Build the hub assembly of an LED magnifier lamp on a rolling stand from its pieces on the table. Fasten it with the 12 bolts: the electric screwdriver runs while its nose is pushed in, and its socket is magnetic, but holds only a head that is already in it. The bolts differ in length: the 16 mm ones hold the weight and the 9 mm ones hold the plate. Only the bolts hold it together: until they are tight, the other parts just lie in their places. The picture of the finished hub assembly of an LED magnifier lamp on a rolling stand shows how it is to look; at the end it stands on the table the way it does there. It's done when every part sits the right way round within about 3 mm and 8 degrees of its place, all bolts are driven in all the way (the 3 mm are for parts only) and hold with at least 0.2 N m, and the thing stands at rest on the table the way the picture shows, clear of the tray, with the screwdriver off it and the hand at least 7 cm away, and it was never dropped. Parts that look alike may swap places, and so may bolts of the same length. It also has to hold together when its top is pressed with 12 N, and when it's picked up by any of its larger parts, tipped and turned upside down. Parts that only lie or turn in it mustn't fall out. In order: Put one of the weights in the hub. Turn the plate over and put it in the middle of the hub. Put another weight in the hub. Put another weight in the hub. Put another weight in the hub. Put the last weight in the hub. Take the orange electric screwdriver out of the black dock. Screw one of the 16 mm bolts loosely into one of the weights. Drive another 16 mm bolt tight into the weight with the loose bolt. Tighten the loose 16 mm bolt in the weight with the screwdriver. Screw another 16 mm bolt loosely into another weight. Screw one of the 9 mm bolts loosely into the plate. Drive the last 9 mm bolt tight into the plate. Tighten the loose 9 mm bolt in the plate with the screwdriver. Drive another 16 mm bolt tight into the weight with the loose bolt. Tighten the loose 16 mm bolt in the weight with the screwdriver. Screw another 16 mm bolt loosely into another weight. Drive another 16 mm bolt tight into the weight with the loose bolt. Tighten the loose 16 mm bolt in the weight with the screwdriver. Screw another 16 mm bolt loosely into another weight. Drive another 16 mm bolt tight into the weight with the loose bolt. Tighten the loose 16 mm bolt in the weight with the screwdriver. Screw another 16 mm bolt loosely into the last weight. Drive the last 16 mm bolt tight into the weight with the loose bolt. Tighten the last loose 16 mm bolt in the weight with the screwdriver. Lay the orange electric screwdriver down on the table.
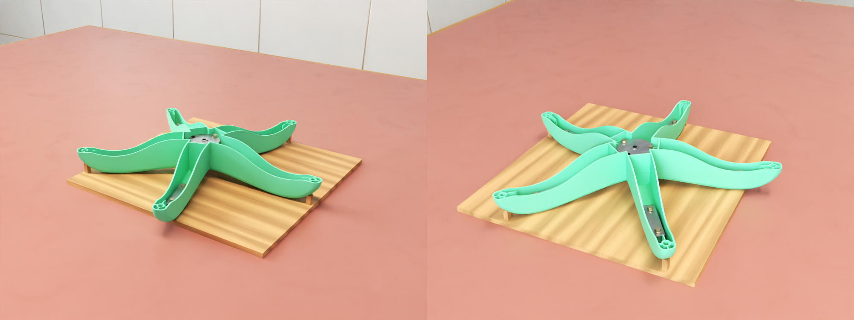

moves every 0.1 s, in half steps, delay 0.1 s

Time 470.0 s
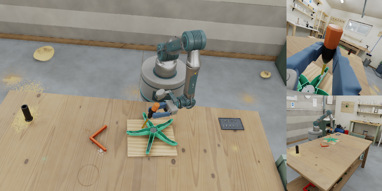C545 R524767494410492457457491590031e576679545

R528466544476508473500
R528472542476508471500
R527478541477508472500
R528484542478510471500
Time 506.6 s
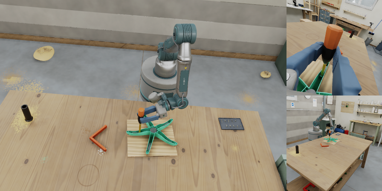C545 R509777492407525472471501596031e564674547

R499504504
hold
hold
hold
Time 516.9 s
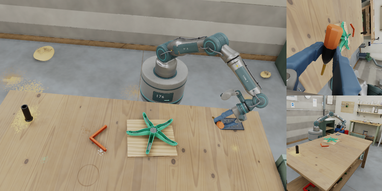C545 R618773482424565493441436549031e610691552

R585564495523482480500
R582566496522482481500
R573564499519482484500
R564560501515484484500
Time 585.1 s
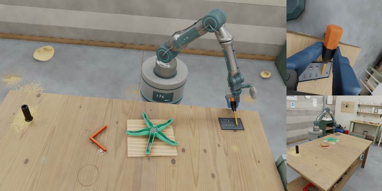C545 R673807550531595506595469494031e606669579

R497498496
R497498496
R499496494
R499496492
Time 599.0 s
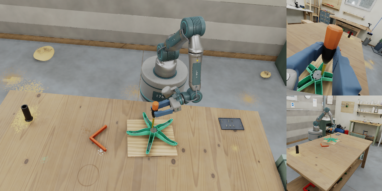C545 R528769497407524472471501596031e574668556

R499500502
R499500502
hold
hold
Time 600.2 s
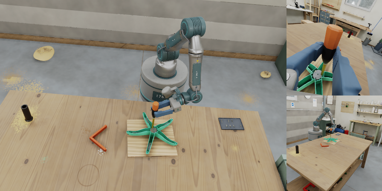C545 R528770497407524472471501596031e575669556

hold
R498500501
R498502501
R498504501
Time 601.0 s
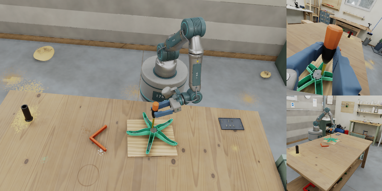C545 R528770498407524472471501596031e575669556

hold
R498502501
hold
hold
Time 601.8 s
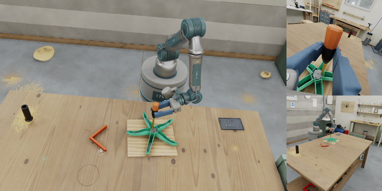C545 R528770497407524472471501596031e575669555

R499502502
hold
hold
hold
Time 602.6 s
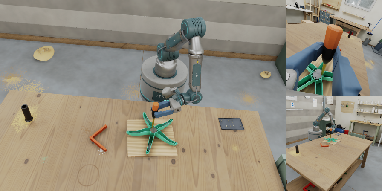C545 R528771497407524472471501596031e575669555

hold
hold
hold
R499502502
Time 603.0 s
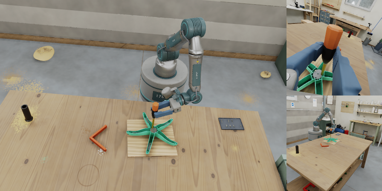C545 R528771497407524472471501596031e575669555

hold
R498504501
hold
hold
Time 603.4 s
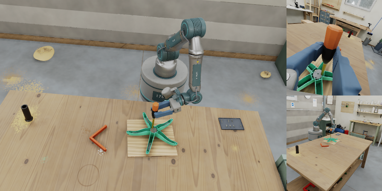C545 R528771497407524472471501596031e575670555

hold
R499502502
hold
hold
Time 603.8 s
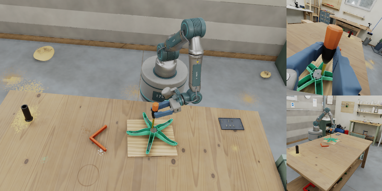C545 R528771497407524472471501596031e575670555

hold
hold
hold
hold
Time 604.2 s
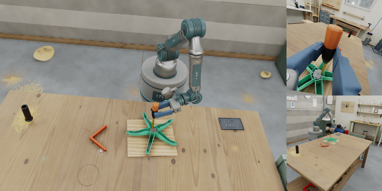C545 R528771497407524471471501596031e575670555

hold
hold
hold
hold
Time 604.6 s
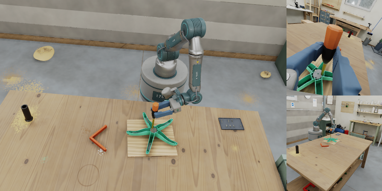C545 R528771497407524472471501596031e575670555

hold
hold
hold
hold
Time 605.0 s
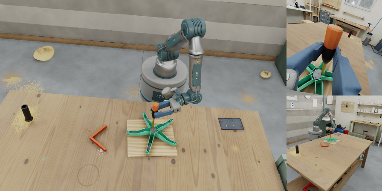C545 R528771497407524472471501596031e575670555

hold
hold
hold
hold
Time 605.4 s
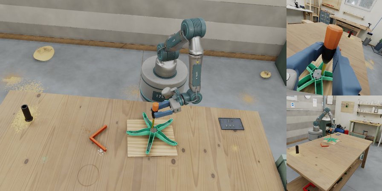C545 R528771497407524472471501596031e575670555

hold
hold
R499500502
R500498500502500501500
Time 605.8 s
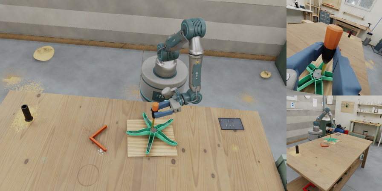C545 R528771497407524472471501596031e575670555

R507498496506500508500
R516498490510500516500
R526500485515500524500
R530500484518500526500
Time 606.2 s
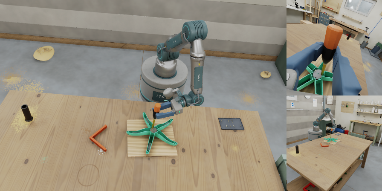C545 R530770496406520473471496596031e577672553

R529502485517498526500
R525504485516498523500
R522504486515498520500
R519502490514500517500
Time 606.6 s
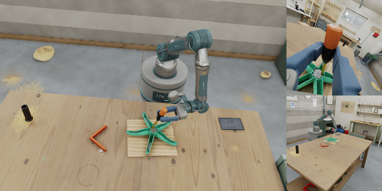C545 R537771492403504474474478594031e584681546

R510498496
R503494500503500503500
R498488501
R500480500
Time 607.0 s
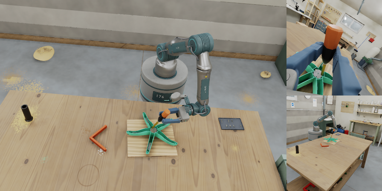C545 R539771490403499474475473593031e586684543

R504470499501500502500
R504468499500500500500
R490474497494500492500
R476480498488500484500
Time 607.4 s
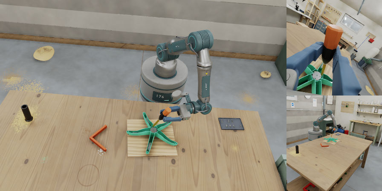C545 R540766490403500474475472593031e585681546

R469488500485500479500
R469492500484500476500
R470498499485500477500
R470502499484500477500
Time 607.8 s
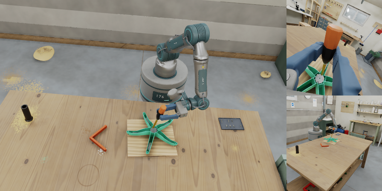C545 R534764489404512473472486595031e580675550

R468508500485500478500
R471510500486500478500
R480506501491500486500
R493500502
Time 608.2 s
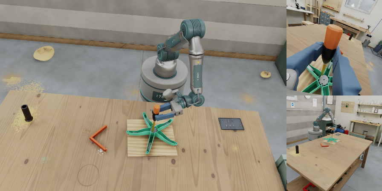C545 R528766488407523472471500596031e574670554

hold
hold
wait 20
R501498504
R502500507
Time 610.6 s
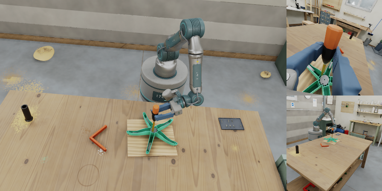C545 R528766488407524472471501596031e573670555

R504504509
R502506509
R501506504
R499504504
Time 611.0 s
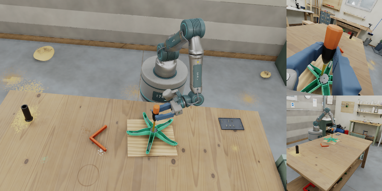C545 R529768490407524472471501596031e574670554

R499504502
R497502503
R497502503
hold
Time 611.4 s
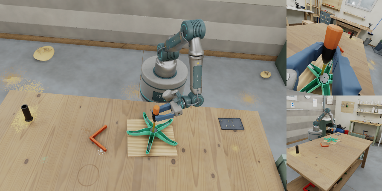C545 R529769490407524472471501596031e574671553

R499502502
R499504502
hold
R498504501
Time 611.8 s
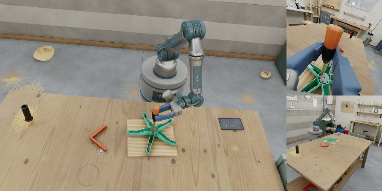C545 R528769490407524472471501596031e575671553

R498504501
R498504501
R499504504
hold
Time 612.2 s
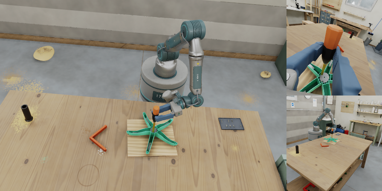C545 R529770490407524471471502596031e575671553

R497504503
hold
hold
hold
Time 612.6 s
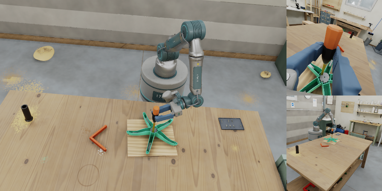C545 R529770490407524471471502596031e575672552

R498504501
hold
hold
R497502503
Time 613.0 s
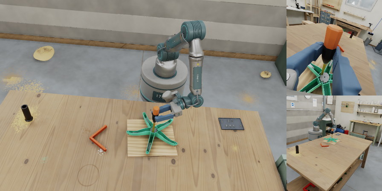C545 R529770490407524471471502596031e575672552

hold
hold
hold
hold
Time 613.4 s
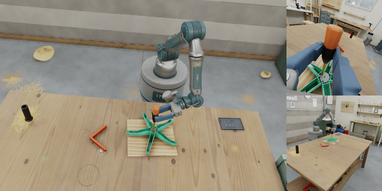C545 R529771490407524471471502596031e575672552

hold
hold
hold
hold
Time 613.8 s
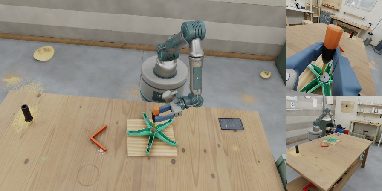C545 R529771490407524471471502596031e575672552

hold
R499504502
hold
R498504501
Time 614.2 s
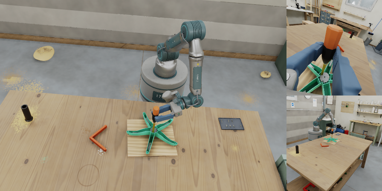C545 R529771490407524471471502596031e575672552

hold
R497502503
hold
hold
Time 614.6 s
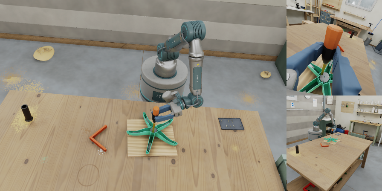C545 R528771490407524471471502596031e575672552

R499504504
hold
R499504502
hold
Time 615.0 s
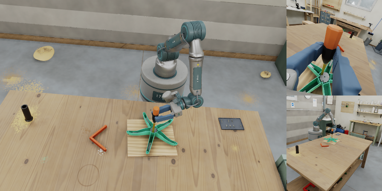C545 R529771490407524471471502596031e575672552

hold
R497502503
hold
hold
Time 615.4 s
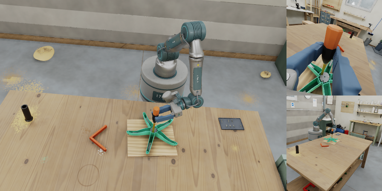C545 R529771490407524471470501595031e575672552

hold
hold
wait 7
R497500503
R500498506499500502500
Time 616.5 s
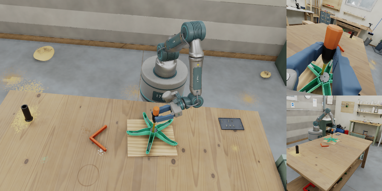C545 R529771490407524471471502596031e575672552

R509498513493500509500
R518500519487500517500
R525502525482500522500
R525504528481502522500
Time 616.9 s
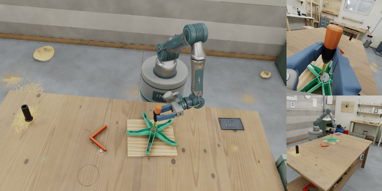C545 R531771492406514469470506595031e578674550

R526506527482502523500
R524506524484500521500
R520506520486500518500
R513504515489500511500
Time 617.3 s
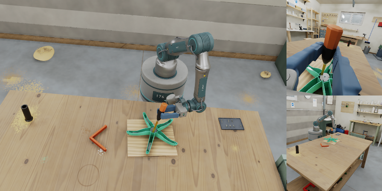C545 R537772497405494468468514594031e586684544

R505500507495502505500
R499494504
R499486504
R501476506
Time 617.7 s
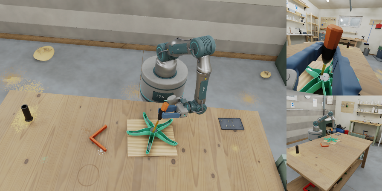C545 R538772498405490469468516593031e589687542

R503470505
R501474504
R501484504
hold
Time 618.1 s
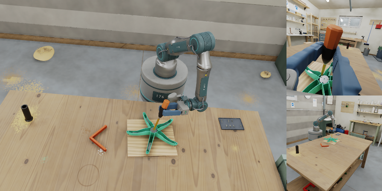C545 R539767499405490469468516593031e588684545

hold
hold
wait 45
R504490507497500497500
R512484514494500491500
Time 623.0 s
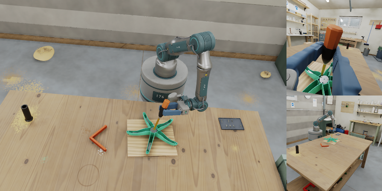C545 R539767499405490470468516593031e588683545

R525486525490502484500
R534498534487504477500
R543508539485506471500
R547512543483506468500
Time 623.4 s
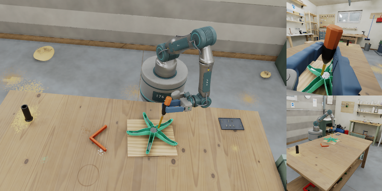C545 R544766503404498471471525592031e590678551

R548516542481508466500
R547518541481510464500
R551522541482510464500
R553522544484510466500
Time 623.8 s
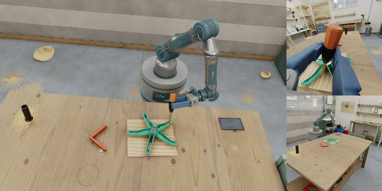C545 R554769511405517475484542589031e593672561

R555522545483512466500
R556524544485512465500
R558526542486514465500
R562526541486514467500
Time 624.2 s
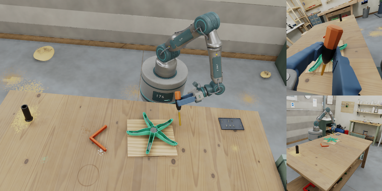C545 R566775520409537479502554584031e595668569

R565526541486516467500
R567528541487516466500
R568530540488518465500
R572530539489518466500
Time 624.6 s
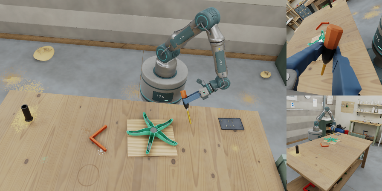C545 R578780528417553483521559578031e596665575

R575530538491520467500
R579528536491520467500
R583526534491520466500
R585524533493522467500
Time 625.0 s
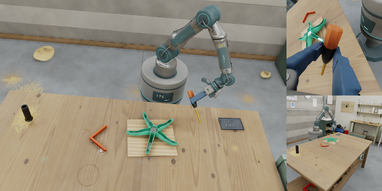C545 R593787535429570488544557570031e597664579

R589524533493522468500
R590524533493524467500
R594524535495524468500
R599520533495524469500
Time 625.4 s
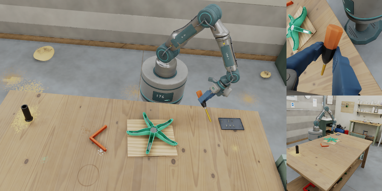C545 R613793543447585494568547556031e600664582

R600518531496524469500
R600516528496526468500
R600514527496526469500
R601512528498528471500
